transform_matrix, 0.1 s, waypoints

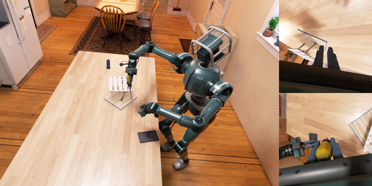R 533 -232 309, 32 40 -86, 2 -91 -41, 28. L 513 -58 155, 5 -66 -75, 91 35 -24, 12. Base. Camera 1070 781 1180, -41 -65 -64, -88 47 9
right matrix: 0.948 0.016 0.317 0.533 -0.117 -0.911 0.396 -0.232 0.295 -0.413 -0.862 0.309; gripper: 0.028
left matrix: -0.420 0.906 0.053 0.513 0.666 0.347 -0.660 -0.058 -0.616 -0.242 -0.749 0.155; gripper: 0.012
base: 0.000 0.000 0.000

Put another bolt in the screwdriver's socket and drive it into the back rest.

right matrix: 0.948 -0.012 0.317 0.537 -0.128 -0.929 0.346 -0.249 0.291 -0.369 -0.883 0.316; gripper: 0.015
left matrix: -0.563 0.827 0.007 0.506 0.647 0.445 -0.620 -0.042 -0.515 -0.344 -0.785 0.150
base: 0.000 0.001 0.000
